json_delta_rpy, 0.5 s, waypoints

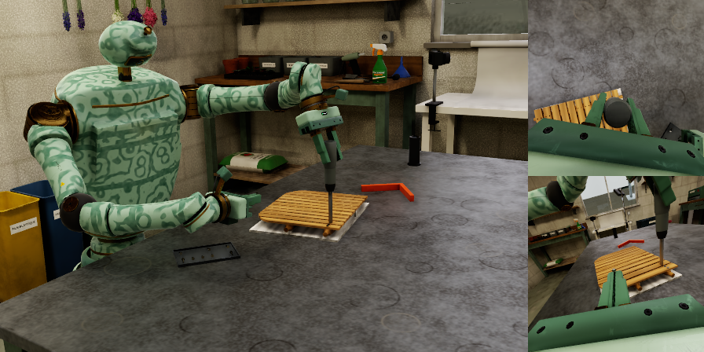R 609 47 870, -9 99 -11, 100 9 0, 2. L 738 193 966, 42 -4 -90, -10 -100 0, 34. Base. Camera 1631 -921 1314, -69 68 -26, 71 71 -4

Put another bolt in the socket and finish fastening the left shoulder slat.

{"right": {"position": {"x": 0.4, "y": 0.1, "z": -0.4}, "rotation": {"roll": 0.0, "pitch": 0.1, "yaw": 0.0}, "grip": 0.00}, "left": {"position": {"x": -0.9, "y": -0.3, "z": 15.6}, "rotation": {"roll": 0.0, "pitch": 0.0, "yaw": 1.4}, "grip": 0.22}}
